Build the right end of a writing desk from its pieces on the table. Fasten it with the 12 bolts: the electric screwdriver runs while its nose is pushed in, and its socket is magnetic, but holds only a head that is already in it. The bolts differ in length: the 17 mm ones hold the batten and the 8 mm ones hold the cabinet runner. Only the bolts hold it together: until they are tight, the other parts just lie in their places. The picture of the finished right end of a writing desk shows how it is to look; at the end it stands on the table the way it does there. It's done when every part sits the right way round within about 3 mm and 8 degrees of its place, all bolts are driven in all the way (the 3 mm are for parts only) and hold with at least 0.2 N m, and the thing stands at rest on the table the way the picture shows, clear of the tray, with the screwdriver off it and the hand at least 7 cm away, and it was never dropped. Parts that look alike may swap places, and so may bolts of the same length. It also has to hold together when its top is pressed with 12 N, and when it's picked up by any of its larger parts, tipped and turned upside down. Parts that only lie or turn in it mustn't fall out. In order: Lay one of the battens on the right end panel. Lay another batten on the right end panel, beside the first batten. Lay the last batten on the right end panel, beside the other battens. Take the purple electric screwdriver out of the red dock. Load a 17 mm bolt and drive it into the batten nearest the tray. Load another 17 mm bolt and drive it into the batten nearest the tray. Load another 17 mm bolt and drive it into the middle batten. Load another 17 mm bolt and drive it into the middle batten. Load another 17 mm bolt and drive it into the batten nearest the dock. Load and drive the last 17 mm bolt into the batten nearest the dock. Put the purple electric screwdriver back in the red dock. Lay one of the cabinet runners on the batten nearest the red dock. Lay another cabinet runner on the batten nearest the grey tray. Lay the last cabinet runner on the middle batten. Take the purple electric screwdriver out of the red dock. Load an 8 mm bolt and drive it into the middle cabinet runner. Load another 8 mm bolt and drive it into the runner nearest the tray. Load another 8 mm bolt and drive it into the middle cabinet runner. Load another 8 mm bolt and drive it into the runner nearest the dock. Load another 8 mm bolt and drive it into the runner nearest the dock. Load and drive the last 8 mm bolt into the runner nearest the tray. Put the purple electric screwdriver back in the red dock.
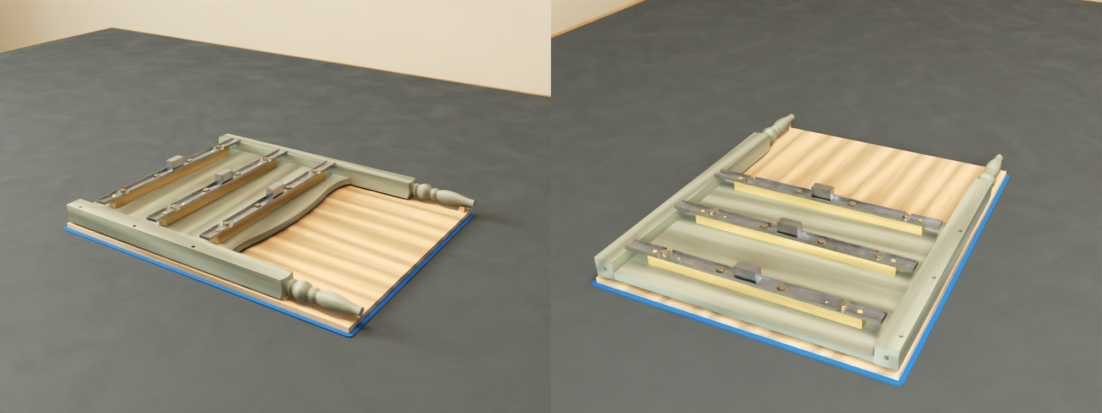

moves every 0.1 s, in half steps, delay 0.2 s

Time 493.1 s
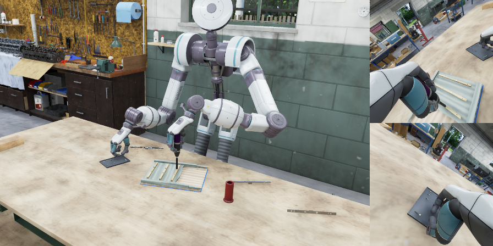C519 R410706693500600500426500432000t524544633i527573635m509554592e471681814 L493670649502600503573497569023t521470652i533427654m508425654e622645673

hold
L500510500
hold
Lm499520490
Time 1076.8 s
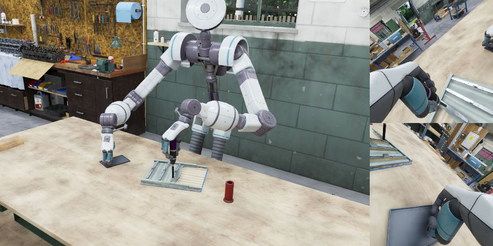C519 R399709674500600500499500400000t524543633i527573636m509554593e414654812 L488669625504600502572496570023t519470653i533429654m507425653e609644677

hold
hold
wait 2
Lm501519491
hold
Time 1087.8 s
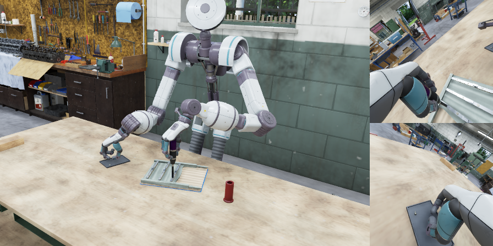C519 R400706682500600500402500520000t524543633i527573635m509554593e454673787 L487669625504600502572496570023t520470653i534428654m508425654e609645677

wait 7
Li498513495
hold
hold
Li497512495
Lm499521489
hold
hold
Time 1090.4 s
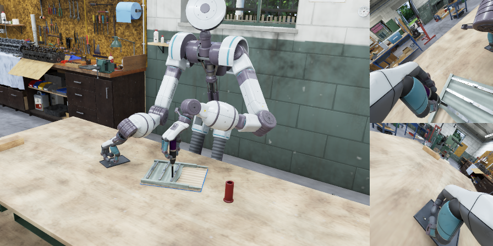C519 R400707673500600500419500559000t524543633i527573635m509554593e460664764 L488669625504600502572496570023t521470653i534429654m511425654e609644677

R499506487500520500500 Li497512496
R499508493501512498500e488486483
R502504496
R500504500500500500500e488498503 Lt504463487
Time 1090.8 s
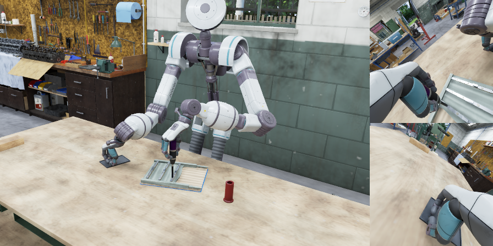C519 R401708670500600500432500573000t524543633i527573635m509554593e458659757 L487670625504600502572496570023t521470653i534428654m511425654e609645677

R500500500 Lm497522488
hold
hold
hold
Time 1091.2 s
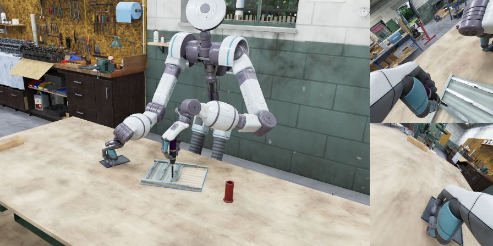C519 R401709670500600500432500574000t524544633i527573635m509554593e456659758 L487669625504600502572496570023t521470653i535429654m511425654e609645677

Lt504463487
hold
hold
R500502500
hold
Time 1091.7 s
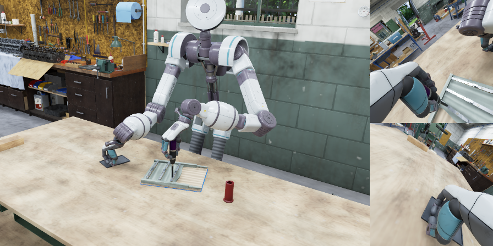C519 R401709670500600500432500574000t524544633i527573635m509554593e456659758 L488669625504600502572496570023t521470653i535429654m511425654e609645677

Lt504463487i497511496m496523488
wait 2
Lt504463487m495523487
Re518502495
hold
R502500501e500498500 Lm494524487
Li497510496
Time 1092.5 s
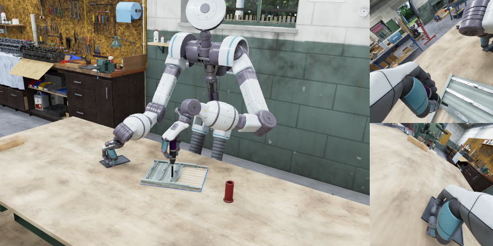C519 R400709670500600500432500574000t524544633i527573635m509554593e458659757 L487669625504600502572496570023t522471653i535429654m513425654e609644677

R498500504e481498507 Lt504463487
R498500505
R495500506
R497500503
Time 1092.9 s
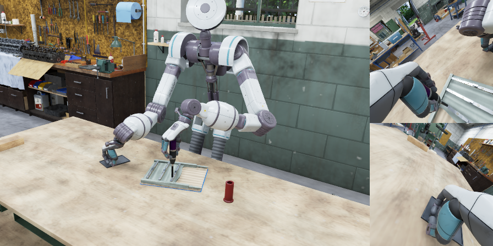C519 R400709670500600500432500574000t524544633i527573635m509554593e455659758 L488669625504600502572496570023t523471653i535428654m513425654e609644677

R496502505
R496502505
R495500506
R496500505
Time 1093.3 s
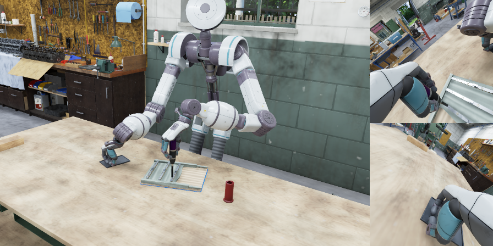C519 R400709671500600500432500574000t524544633i527573635m509554593e455659759 L488669625504600502572496570023t523471653i535428654m513425654e609644677

R496502505
R496502505
hold
hold
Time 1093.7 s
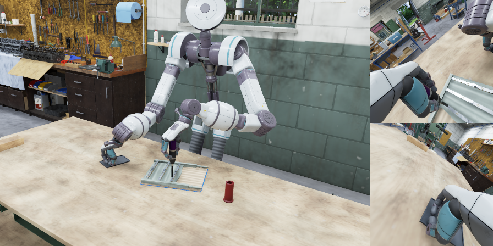C519 R399709672500600500432500574000t524544633i527573635m509554593e454659760 L487669625504600502572496570023t523471653i535428654m513425654e609644677

hold
hold
Lt504463487i497510497
R502494501
R502486501
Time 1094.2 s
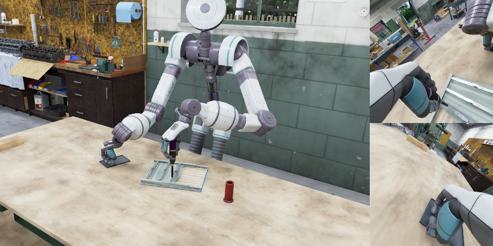C519 R398709672500600500432500574000t524544633i527573635m509554593e454659760 L488669625504600502572496570023t523471653i535428654m513425654e609644677

R500486500
R500492500 Lt502463487i497510496
hold
Lt502464488i497509497
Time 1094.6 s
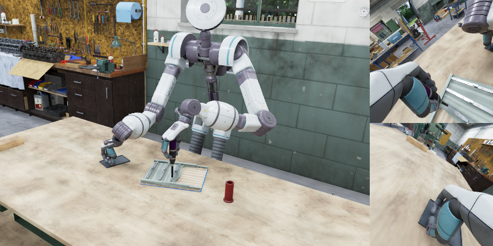C519 R398707672500600500432500574000t524544633i527573635m509554593e454659760 L488669625504600502572496570023t524470653i536428655m513425654e609644677

Lt502463487
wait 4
R492500503
R481500507500498500500
R466500513500496500500
R447498520500494500500
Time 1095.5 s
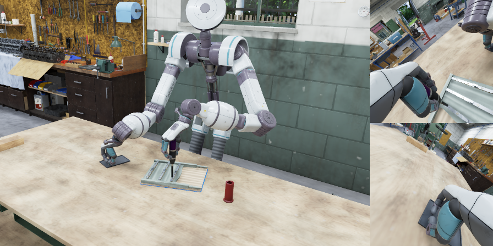C519 R398707672500600500432500574000t524544633i527573635m509554593e454659760 L488669625504600502572496570024t524470653i536428655m513425654e609644677

R430498528500492500500
R419498534500490500500
R429498536500486500500
R450496532499482502500
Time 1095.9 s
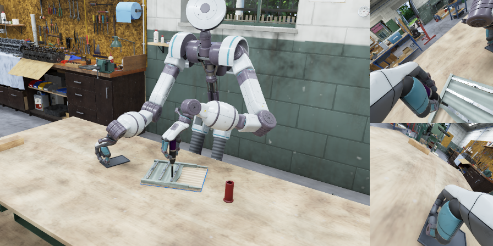C519 R385707677500600501429500570000t524544633i527573635m509554593e446658765 L488669625504600502572496570024t524470653i536428655m513425654e609644677

R487496523499480502500
R525496513500482500500 Lt501464488
R557496500500484500500
R579498490500486500500
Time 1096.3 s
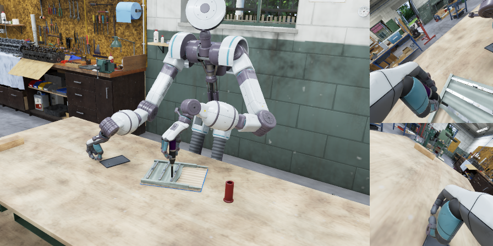C519 R377707682500600501421499562000t524544633i527573635m509554593e442660772 L487669625504600502572496570024t524470653i536428655m513425654e609644677

R584498485500488500500 Lm494523488
R575500485500492500500
R558500489500496500500 Li497511496m497521489
R538500493500498500500 Li498512496m506510496
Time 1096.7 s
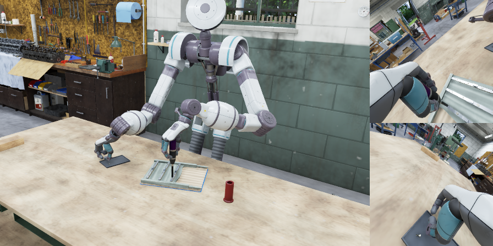C519 R393706681499600500415499552000t524544633i527573635m509554593e450667776 L488669625504600502572496570022t524470653i535427655m505427653e609644677

R519500497500498500500 Lt499466487i498512495
Re495500502 Lt498466488m504514494
Lt498467488i497510496m502519491
Lt499468488i496509497m501520490
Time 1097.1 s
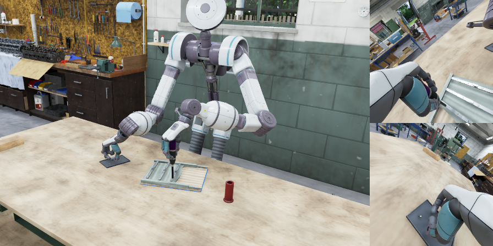C519 R401706680499600500414499550000t524544633i527573635m509554593e452668776 L488669625504600502572496569021t524468653i536428654m506424654e609644677

hold
hold
hold
Lt499468488i497510496
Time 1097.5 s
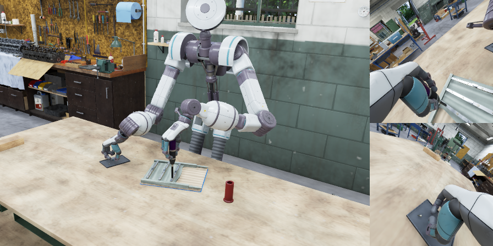C519 R401706680499600500414499550000t524544633i527573635m509554593e452668776 L487669625504600502572496570021t523468653i536428654m507424654e609645677

hold
Lt498468488
hold
Lt499467488
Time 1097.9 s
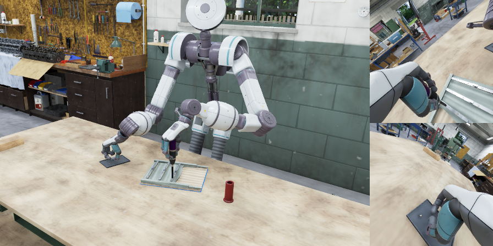C519 R401706680499600500414499550000t524544633i527573635m509554593e452668776 L488669625504600502572496570021t523468653i536428654m506424654e609645677

Lm501521490
hold
hold
R500500496500496500500 Lm500522489
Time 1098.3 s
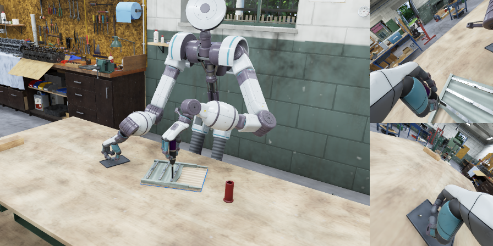C519 R401706680499600500414499550000t524544633i527573635m509554593e452668776 L488669625504600502572496570021t522468653i536429654m507424654e609645677

R498500486500490500500 Lt499467488
R493502473500482500500
R489504462499476497500 Lm499522489
R490508465498476499500 Li496508497
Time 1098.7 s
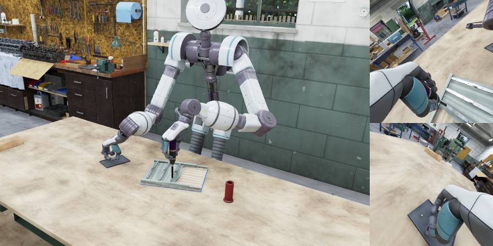C519 R400706678499600501412499547000t524544633i527573635m509554593e451667776 L488669625504600502572496570021t522468653i536429654m508423654e609645677

R493512477498484499500
R499512488500492500500 Li496509497
R500508496
R500506500 Li497510496
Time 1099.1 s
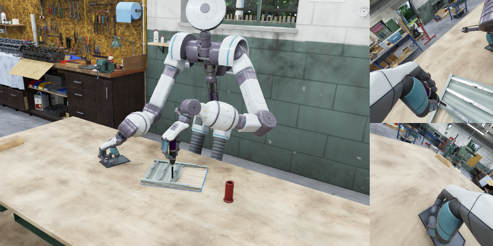C519 R398708671500600501406500533000t524544633i527573635m509554593e449665774 L487669625504600502572496570021t521468653i536429654m507423654e609645677

hold
R500500500
hold
hold
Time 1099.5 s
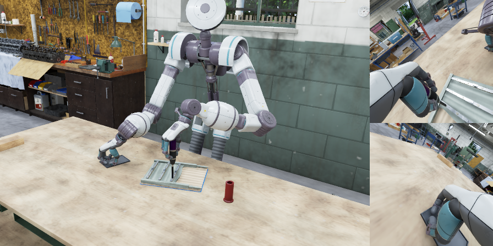C519 R398709671500600501405500533000t524544633i527573635m509554593e449665774 L488669625504600502572496570021t521468653i536429654m507423654e609645677

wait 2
R500502500i500499500
Rt500504500i501496500
Ri501495500
Rt500505500
Rt500504500i500496500
R500502500t500504500
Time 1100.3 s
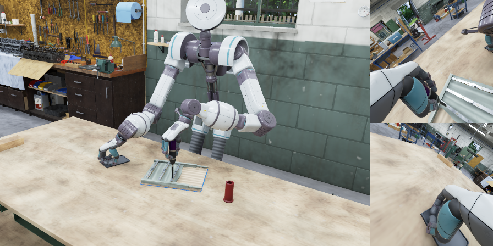C519 R398710671500600501405500533000t524547633i528568635m509554593e449665774 L488669625504600502572496570021t521468653i536429654m507423654e609645677

Rt500500499i500499500
Rt500502498i500497499m500500498
Rt501504497i501495498m500499496
Rt501505498
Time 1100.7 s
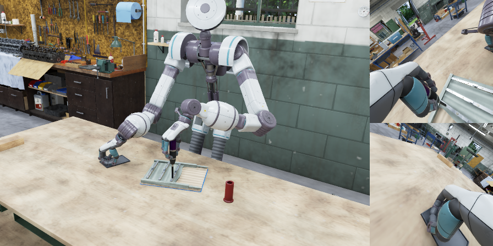C519 R398710671500600501405500533000t524549633i528566635m509554592e449665774 L488669625504600502572496570021t521468653i536429654m507423654e609645677

Rm500500496
Rm500500496e544514491
Rm500500496
R504502502i500497498
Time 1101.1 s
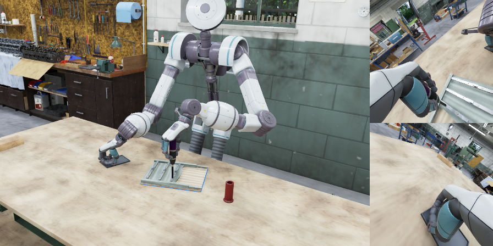C519 R398710671500600501405500532000t524550633i528565635m509554587e452666773 L487669625504600502572496570021t521468653i536429654m507423654e609645677

Rt500501499i500501499m500500502
Rt500496500i499505500m500501506
Rt500494501i499507501
Ri499506502m500501505
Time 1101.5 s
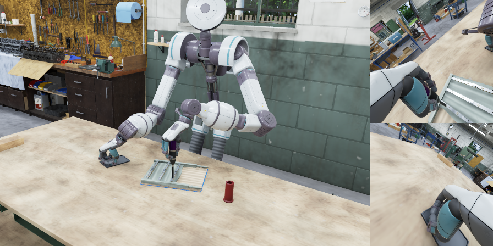C519 R398710671500600501405500532000t524549632i528566634m509553586e455667773 L488669625504600502572496570021t521468653i536429654m507423654e609645677

Ri499506502
Li496510496
Rt500499500i499504501
hold
Ri499503502
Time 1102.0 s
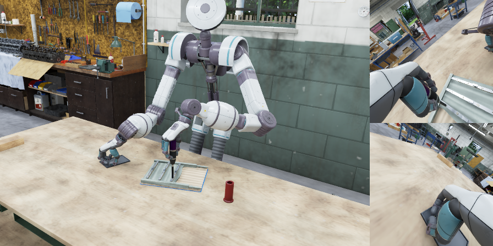C519 R398710671500600501405500532000t524544633i527572635m509554592e455667773 L488669625504600502572496570021t521468653i536429654m507423654e609645677

hold
Li497511496
Lm500523489
Lt501466488
R500498500 Li496510496
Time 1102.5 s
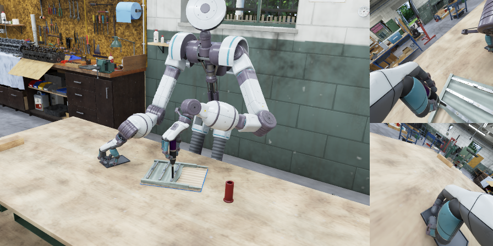C519 R398709671500600501405500532000t524544633i527573635m509555592e455667773 L488669625504600502572496570021t520468652i536429654m507423654e609645677

R499488502
R497486501
Ri500499500 Lt502466488
Ri501498499 Li497511496
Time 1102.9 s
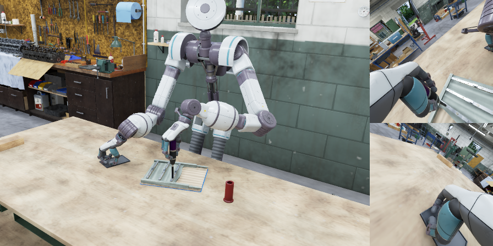C519 R398708671500600501405500533001t524544633i526575637m509555592e454667773 L487669625504600502572496570021t520468652i535429654m507423654e609645677

hold
hold
hold
R501500503
R502498514
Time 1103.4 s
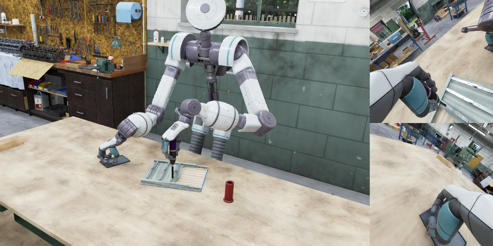C519 R398708671500600501405500533000t524543633i527573636m509555592e454667773 L488669625504600502572496570021t520468653i536429654m508423654e609645677

R504496526
R505494537
R503492541498498499500
R503494537
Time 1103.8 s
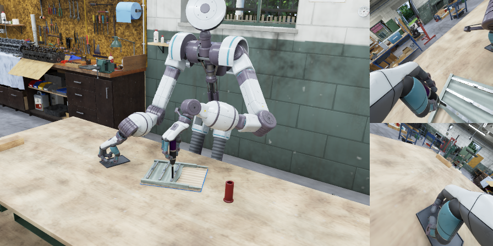C519 R399707674500600501405500533000t524543633i527573636m509555592e454668775 L488669624504600502572496570021t520468653i536429654m508423654e609645677

R503496528500500500500
R502500514
Lm500523488
R500500500
